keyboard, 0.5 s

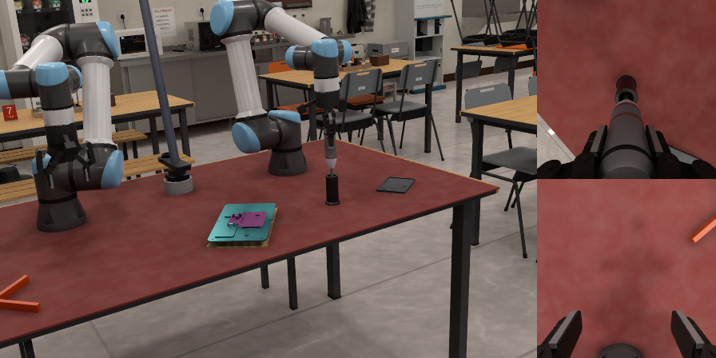R -547 441 1509, -1 100 0, -86 -1 -51, 81. L 161 455 1831, 2 100 0, -1 0 100, 36. Camera 1427, -2 30 95, 100 6 0

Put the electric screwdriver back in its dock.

L> d1 f19 x10
